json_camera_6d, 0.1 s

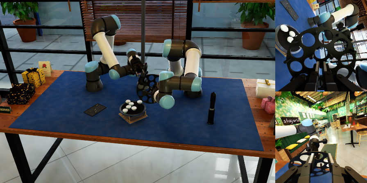R 17 -118 1724, 21 56 -80, -94 34 -1, 35. L 95 -8 1685, -22 -23 95, 15 -97 -20, 9. Camera 1867, -4 -87 -49
{"right": {"position": [0.017, -0.118, 1.724], "rotation": [-0.267, -0.754, -0.600, -0.940, 0.342, -0.012], "gripper": 0.035}, "left": {"position": [0.095, -0.008, 1.685], "rotation": [-0.964, -0.093, -0.249, 0.146, -0.968, -0.203], "gripper": 0.009}}

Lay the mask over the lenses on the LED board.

{"right": {"position": [0.025, -0.124, 1.710], "rotation": [-0.266, -0.806, -0.529, -0.934, 0.351, -0.066], "gripper": 0.035}, "left": {"position": [0.076, -0.019, 1.667], "rotation": [-0.952, -0.082, -0.294, 0.190, -0.913, -0.362], "gripper": 0.000}}
